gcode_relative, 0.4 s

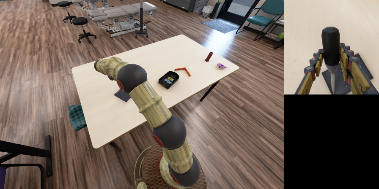R 704 250 109, 22 -49 -85, -91 -41 0, 36. Base. Camera 51 186 793, 58 -8 -81, -13 -99 0

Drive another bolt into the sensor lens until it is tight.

G91 G1 X1.2 Y3.0 Z-0.9 A0.0 B0.0 C1.5 S0.0
